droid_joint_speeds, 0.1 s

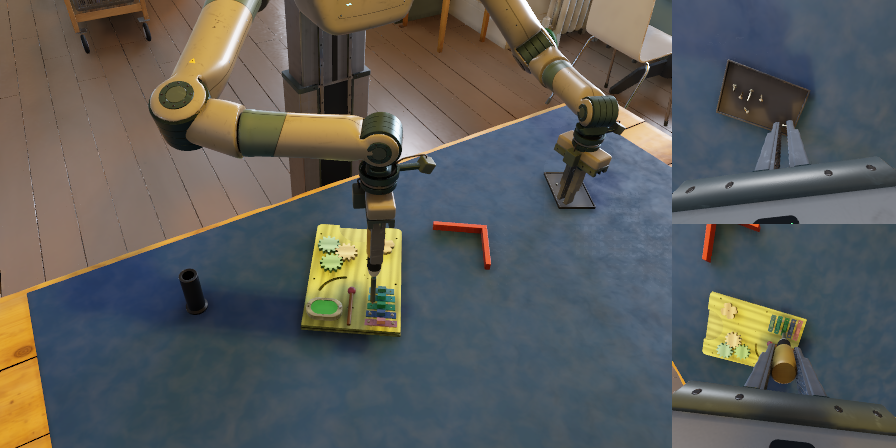R joints 63 45 -74 103 -109 90 -9, 593 -260 957, 1 1 -100, 90 -44 1, 34. L joints 17 36 -24 95 39 -97 -67, 531 369 784, 0 -1 -100, 100 1 0, 12. Torso joints 845. Base. Camera 1206 -673 1736, -64 34 -69, 47 88 0

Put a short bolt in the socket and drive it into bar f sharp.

[-0.01, 0.02, 0.00, 0.01, 0.00, -0.01, -0.01, 1.00, 0.00, 0.00, 0.00, 0.00, 0.00, 0.00, 0.00, 0.91, 0.000, 0.000, 0.000, 0.00]
